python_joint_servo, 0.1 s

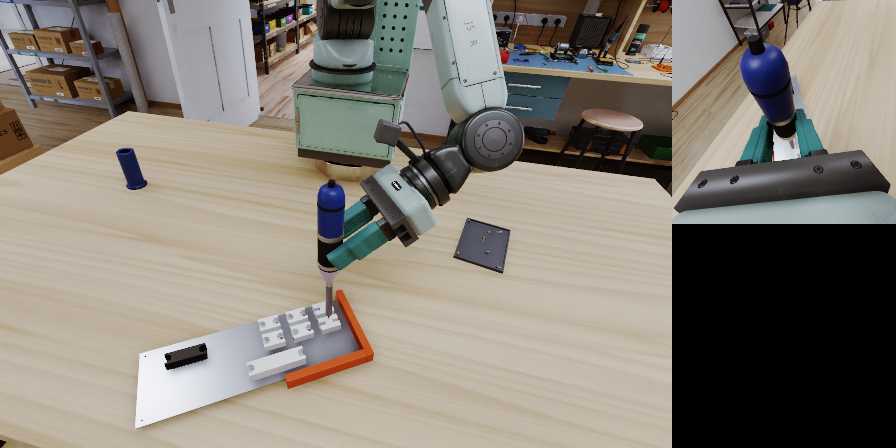R joints -25 57 8 89 -76 67 -38, 564 89 945, 45 -71 -55, -85 -53 0, 32. Camera 897 161 1247, -77 -16 -61, -23 97 3
arm.servo_j([-0.440, 0.990, 0.148, 1.553, -1.332, 1.177, -0.666])
arm.gripper.move(0.032)

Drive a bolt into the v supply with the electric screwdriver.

arm.servo_j([-0.399, 1.062, 0.128, 1.386, -1.315, 1.185, -0.767])
arm.gripper.move(0.000)
